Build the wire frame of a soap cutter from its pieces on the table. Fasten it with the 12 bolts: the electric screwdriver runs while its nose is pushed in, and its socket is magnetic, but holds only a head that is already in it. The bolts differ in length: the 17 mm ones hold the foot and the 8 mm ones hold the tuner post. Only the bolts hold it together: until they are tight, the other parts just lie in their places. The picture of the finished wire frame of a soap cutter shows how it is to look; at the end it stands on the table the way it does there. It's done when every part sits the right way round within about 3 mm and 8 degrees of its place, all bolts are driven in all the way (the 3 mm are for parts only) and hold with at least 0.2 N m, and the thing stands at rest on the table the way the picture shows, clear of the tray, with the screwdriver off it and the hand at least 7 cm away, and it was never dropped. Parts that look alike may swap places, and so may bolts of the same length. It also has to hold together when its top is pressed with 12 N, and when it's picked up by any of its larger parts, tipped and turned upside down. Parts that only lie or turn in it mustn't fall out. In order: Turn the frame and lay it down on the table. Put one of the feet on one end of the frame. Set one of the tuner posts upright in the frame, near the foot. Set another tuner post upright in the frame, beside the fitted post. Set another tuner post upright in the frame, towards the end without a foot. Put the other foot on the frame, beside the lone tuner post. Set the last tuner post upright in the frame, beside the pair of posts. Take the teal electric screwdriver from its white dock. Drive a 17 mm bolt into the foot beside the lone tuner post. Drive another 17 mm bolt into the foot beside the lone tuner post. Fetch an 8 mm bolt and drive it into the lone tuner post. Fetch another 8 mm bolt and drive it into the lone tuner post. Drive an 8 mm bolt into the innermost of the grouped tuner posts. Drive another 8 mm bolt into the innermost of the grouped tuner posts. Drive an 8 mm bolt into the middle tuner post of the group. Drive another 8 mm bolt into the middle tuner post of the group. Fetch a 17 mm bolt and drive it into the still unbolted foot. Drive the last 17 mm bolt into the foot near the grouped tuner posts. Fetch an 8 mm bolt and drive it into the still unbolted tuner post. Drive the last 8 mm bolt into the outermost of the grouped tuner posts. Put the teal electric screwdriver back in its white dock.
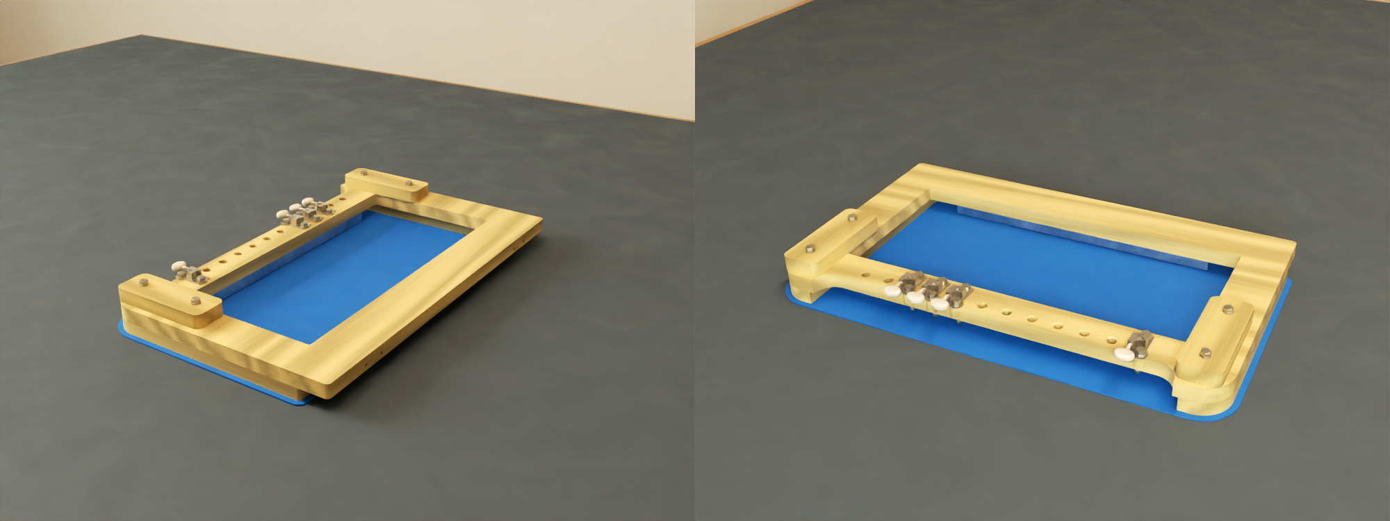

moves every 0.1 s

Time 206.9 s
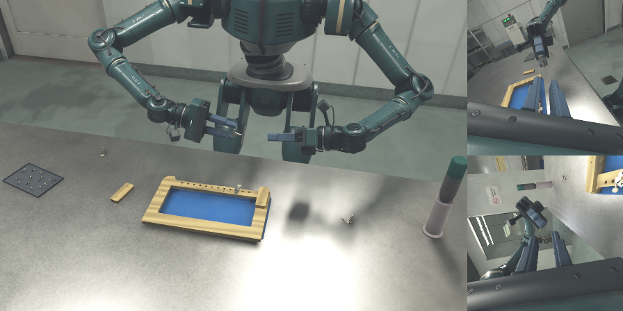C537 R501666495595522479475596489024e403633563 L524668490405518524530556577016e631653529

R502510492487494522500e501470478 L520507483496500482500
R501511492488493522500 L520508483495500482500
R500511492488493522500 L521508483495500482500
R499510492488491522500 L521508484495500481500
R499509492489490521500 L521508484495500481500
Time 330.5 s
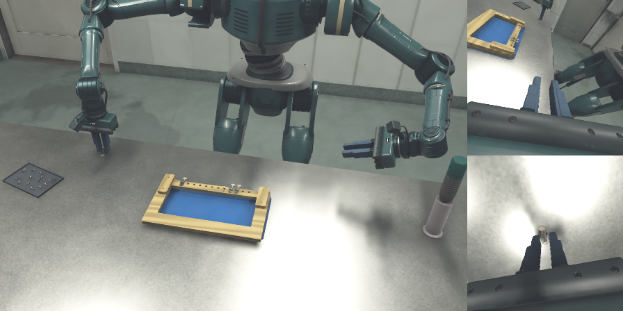C537 R398705525500600502403500523016e393618594 L573675485413535534530483594017e644641537

hold
hold
R500500500500500500494
hold
R500500500500500500496
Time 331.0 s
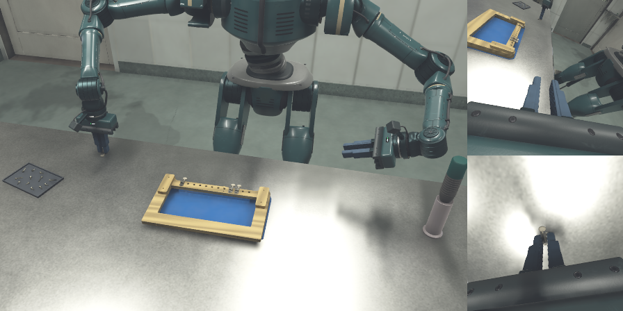C537 R398705525500600501403500523007e393618594 L573675485413535534530483594017e644641537

R500500500500500500497
R500500500500500500497
hold
hold
hold
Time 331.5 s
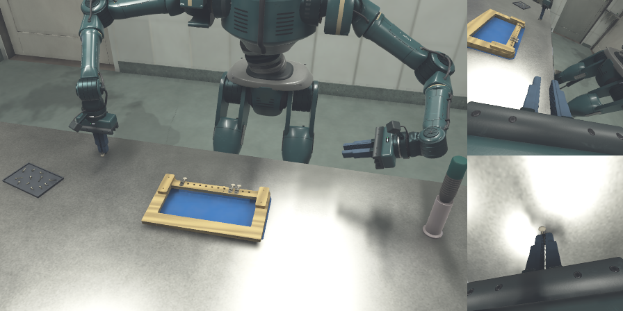C537 R398705525500600501403500523005e393618594 L573675485413535534530483594017e644641537

hold
hold
hold
hold
hold
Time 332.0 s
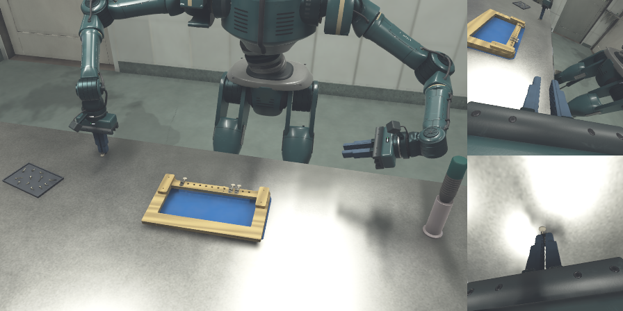C537 R398705525500600501403500523005e393618594 L573675485413535534530483594017e644641537

hold
hold
hold
hold
hold
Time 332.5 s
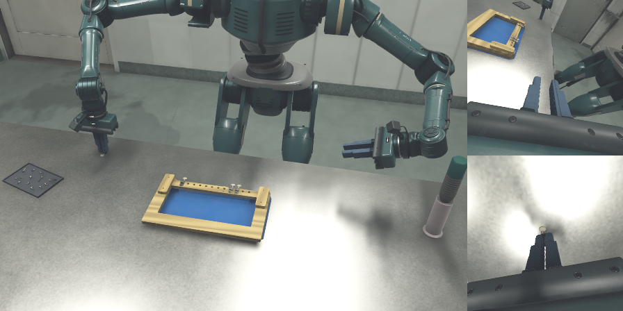C537 R398705525500600501403500523005e393618594 L573675485413535534530483594017e644641537

hold
L500500500500500500517
R500495500 L499500500501500500500
R500487500 L497499501503499499500
R502474499 L494499501506497499500
